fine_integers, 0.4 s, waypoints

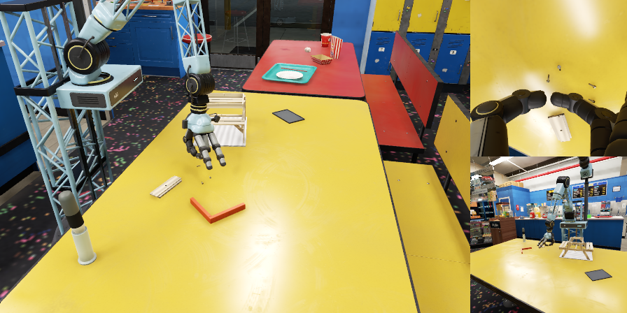R 506 -151 48, -7 -14 -99, 74 -67 4, 5, tips 0 -15 158, 30 125 157, 0 13 160, -30 124 157. Base. Camera 826 -1326 729, -12 86 -49, 99 14 -1
50620,-15147,4847,27825,12261,-1873,488,0,-1535,15787,3034,12473,15694,0,1283,15986,-3034,12404,15698,0,0,0

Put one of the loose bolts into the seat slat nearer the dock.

50464,-15770,3467,27875,11586,-1981,462,0,-1523,15792,3034,12442,15635,0,1231,16040,-3034,12434,15672,3,9,0
